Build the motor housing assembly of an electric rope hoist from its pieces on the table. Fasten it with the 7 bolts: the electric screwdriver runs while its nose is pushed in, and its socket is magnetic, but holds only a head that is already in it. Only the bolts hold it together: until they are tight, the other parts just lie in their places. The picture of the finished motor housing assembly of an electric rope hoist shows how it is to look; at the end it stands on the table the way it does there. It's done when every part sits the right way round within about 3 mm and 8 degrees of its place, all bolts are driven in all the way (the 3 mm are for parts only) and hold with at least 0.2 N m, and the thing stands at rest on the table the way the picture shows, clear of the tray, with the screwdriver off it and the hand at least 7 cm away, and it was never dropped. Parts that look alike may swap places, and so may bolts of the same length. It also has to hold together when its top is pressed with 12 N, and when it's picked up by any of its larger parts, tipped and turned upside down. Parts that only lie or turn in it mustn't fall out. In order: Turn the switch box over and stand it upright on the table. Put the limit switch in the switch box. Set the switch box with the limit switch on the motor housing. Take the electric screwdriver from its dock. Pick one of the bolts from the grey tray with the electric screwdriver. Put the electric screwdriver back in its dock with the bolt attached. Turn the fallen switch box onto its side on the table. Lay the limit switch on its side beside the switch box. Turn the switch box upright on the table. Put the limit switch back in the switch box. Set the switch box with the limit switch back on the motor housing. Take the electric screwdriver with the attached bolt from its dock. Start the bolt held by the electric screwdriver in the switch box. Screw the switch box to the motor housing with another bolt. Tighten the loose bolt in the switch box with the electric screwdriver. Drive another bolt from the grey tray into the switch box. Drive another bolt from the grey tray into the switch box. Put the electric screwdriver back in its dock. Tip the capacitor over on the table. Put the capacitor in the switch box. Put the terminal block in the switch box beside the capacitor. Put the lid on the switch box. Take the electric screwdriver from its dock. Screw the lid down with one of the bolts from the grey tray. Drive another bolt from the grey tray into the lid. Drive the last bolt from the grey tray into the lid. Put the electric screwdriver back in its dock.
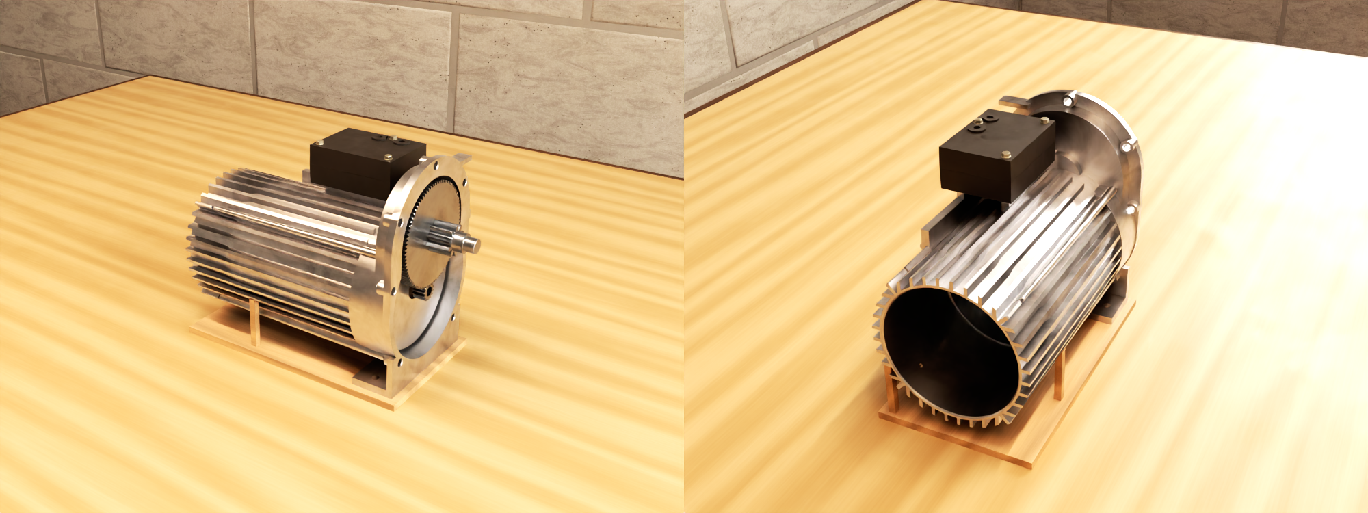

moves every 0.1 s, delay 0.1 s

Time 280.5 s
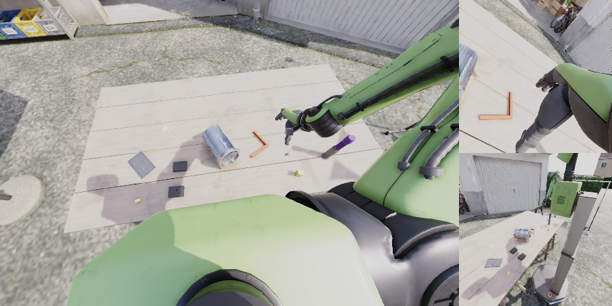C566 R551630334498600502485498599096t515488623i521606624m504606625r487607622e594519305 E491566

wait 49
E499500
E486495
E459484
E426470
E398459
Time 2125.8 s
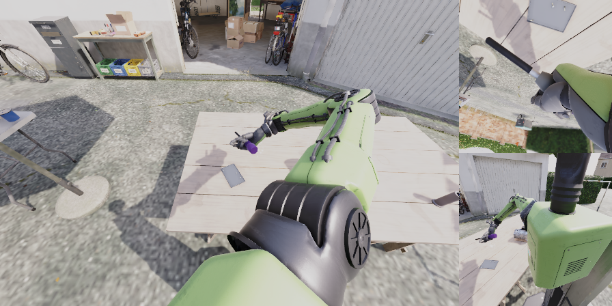C550 R502622371402486483490597478000t520561619i515565625m506540572r491535565e576558332 E452550

R496494480502483498500
R496494480502483498500
R497494478501483499500
R497495478500484499500
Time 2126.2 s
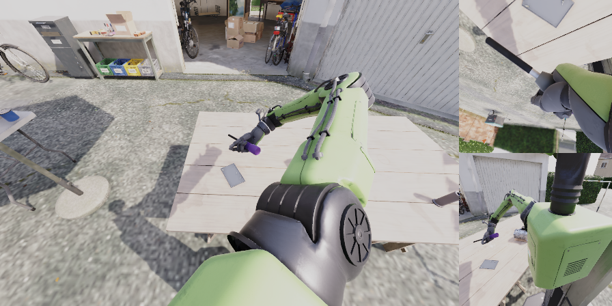C550 R501619361410489458497598479000t520561619i515565625m506540572r491535565e570551336 E452550

R498496482500486499500
R498497487500490500500
R499498494500495500500
R500499498501498499500
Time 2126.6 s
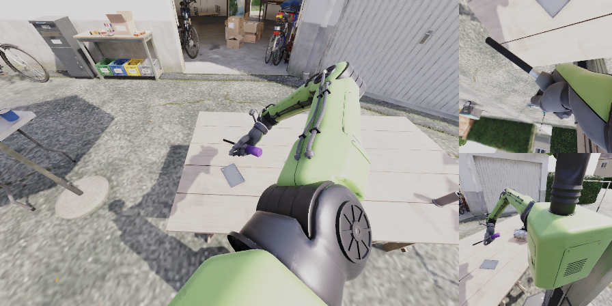C550 R501618353419488443501598478000t520561619i515565625m506540572r491535565e564547340 E452550

hold
R499500500
hold
R499502501
R499508501e499508500
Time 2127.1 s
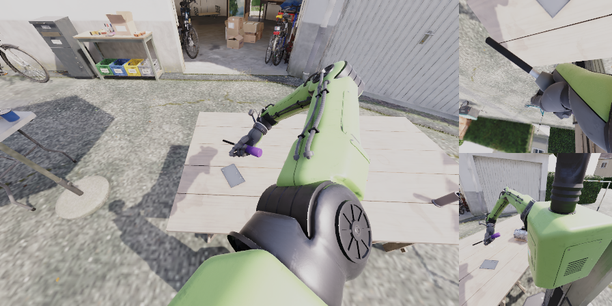C550 R501619353419489442502598479000t520561619i515565625m506540572r491535565e563546340 E452550

R499515501e499516500
R499522501r499502495e499522500
R499527501e499527500
R499529500e499530500
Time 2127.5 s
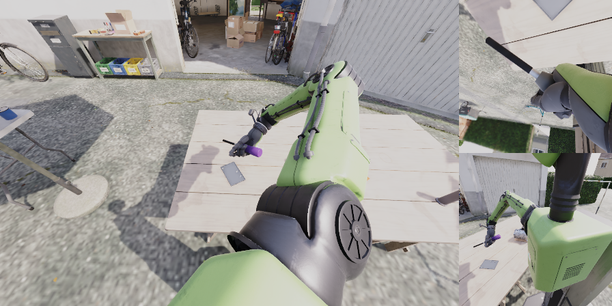C550 R501619353419489442502598479000t520561619i515565625m506540572r491535565e563546340 E452550

R499529500r500502495e499532500
R499527501e498531501
R498522502e498528501
R498514503e498521501
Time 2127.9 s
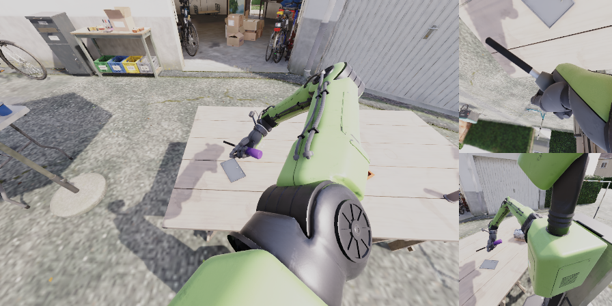C550 R501621353419490443502598480000t520561619i515565625m506540572r491534565e563547340 E452550

R498506502
hold
R499499499501500499500
hold
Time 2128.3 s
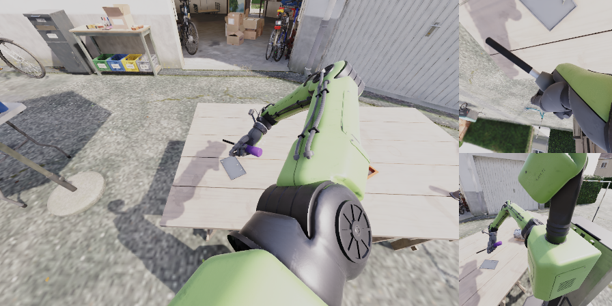C550 R501619353419489442502598479000t520561619i515565625m506540572r491534565e563546340 E452550

hold
hold
R500501501
R500505500e500507500
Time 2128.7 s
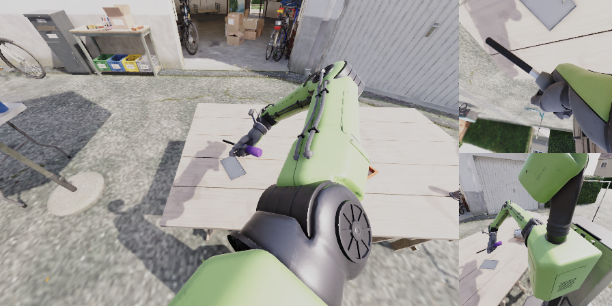C550 R500619353419489442502598479000t520561619i515565625m506540572r491534565e563546340 E452550

R499513500e500515500
R499520500e499522500
R499525501e499527500
R499529501e499530500
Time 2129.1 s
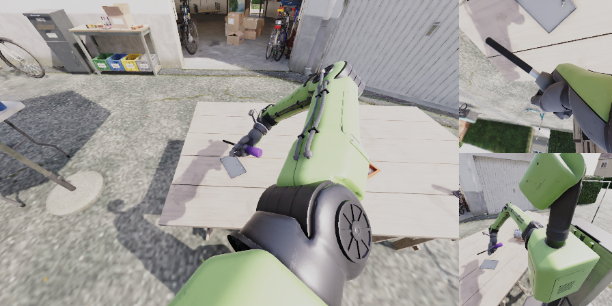C550 R501619353419489442502598479000t520561619i515565625m506540572r491534565e563547340 E452550

R499529501e499533500
R499527501e499533501
R498524502e498531501
R498518502e498526501
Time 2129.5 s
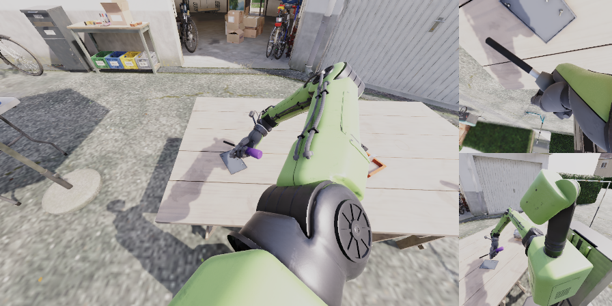C550 R501621353418490443502598480000t520561619i515565625m506540572r491534565e563547340 E452550

R498509502e498517501
hold
hold
hold
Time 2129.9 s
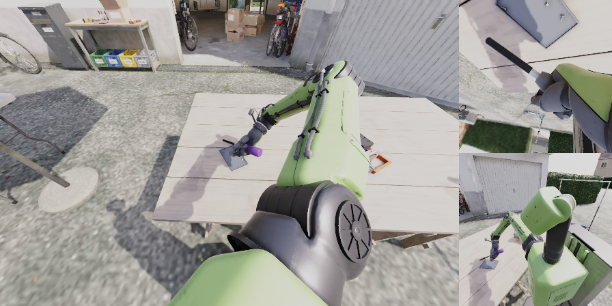C550 R501619353419489442502598479000t520561619i515565625m506540572r491534565e563546340 E452550

hold
hold
R499502500
R499506500e499507500
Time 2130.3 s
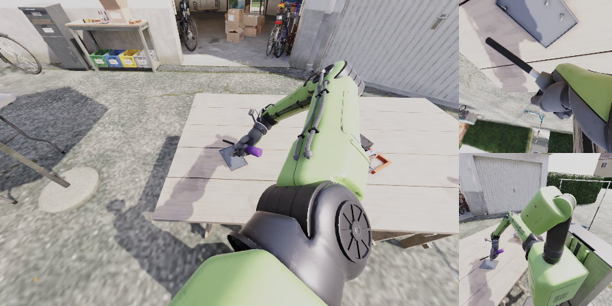C550 R501619353419489442502598479000t520561619i515565625m506540572r491534565e563546340 E452550

R499513500e499515500
R499521501e499523500
R499526501e499527500
R499529501e499531500
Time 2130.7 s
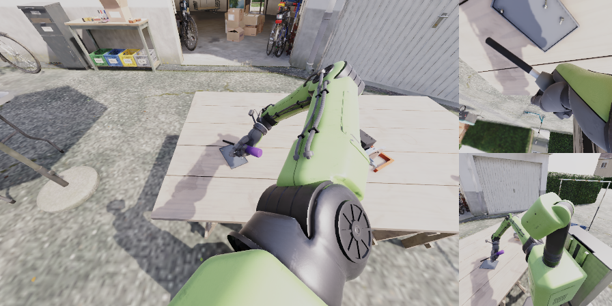C550 R501619353419489442502598479000t520561619i515565625m506540572r491534565e563546340 E452550

R499529501e499533500
R499528501e499533501
R498524502e498531501
R498517502e498525501
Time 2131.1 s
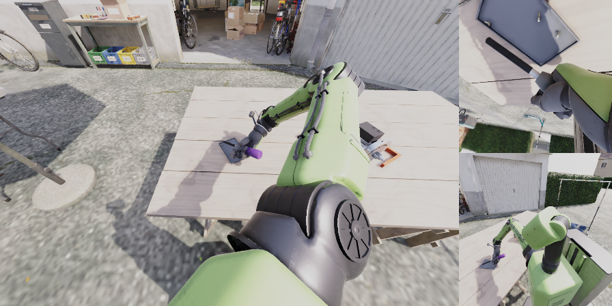C550 R501621353418491443502598481000t520561619i515565625m506540572r491534565e563547340 E452550

R498508502e498516501
hold
hold
hold
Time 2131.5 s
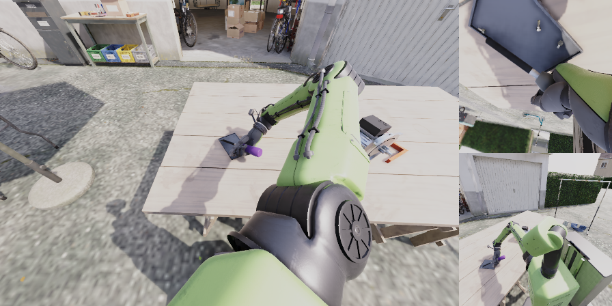C550 R501619353419489442502598479000t520561619i515565625m506540572r491534565e563546340 E452550

hold
hold
hold
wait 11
R499502501501500498500
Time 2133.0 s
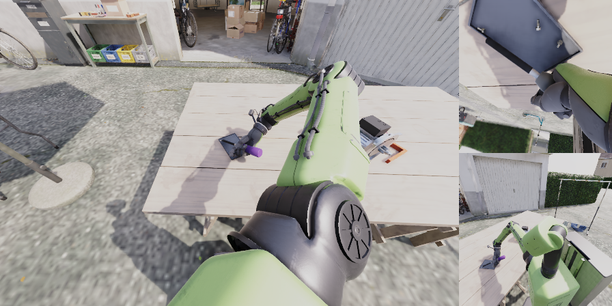C550 R501619353419489442502598479000t520561619i515565625m506540572r491534565e563546340 E452550

R497506502503499496500
R497508502504499496500
hold
hold
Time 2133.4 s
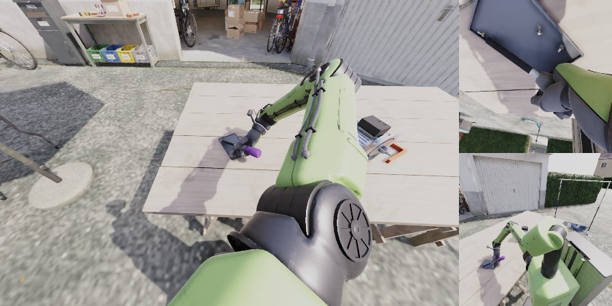C550 R500621354419494441505598483000t520561619i515565625m506540572r491534565e561546341 E452550

hold
hold
hold
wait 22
R503501502501498498500
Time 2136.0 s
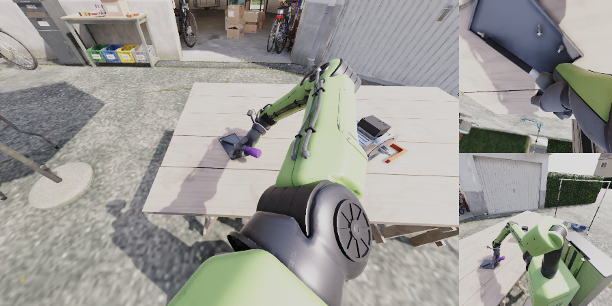C550 R500621354419494441505598483000t520561619i515565625m506540572r491534565e561546341 E452550

R510503506503493496500
R510505511506489494500
R503506517510489493500
R497506515509491493500
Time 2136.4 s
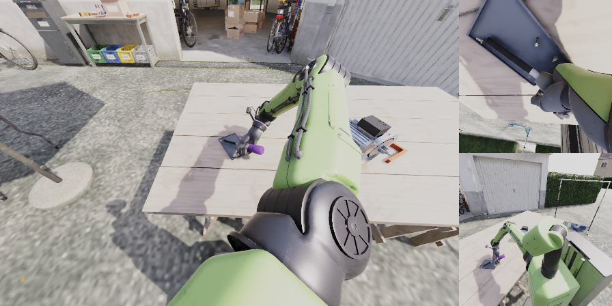C550 R504624357426502432513599490000t520561619i515565625m506540572r491534565e555544344 E452550

R495504507505495496500
R495502501502498498500
R494501498501499499500
R494501498501499499500
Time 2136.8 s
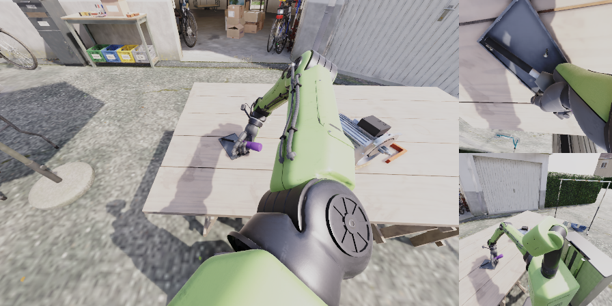C550 R502625359432510428517598498000t520561619i515565625m506540572r491534565e548543346 E452550

R495500499501499499500
R497500500500499499500
R499500500
R501499500499502499500
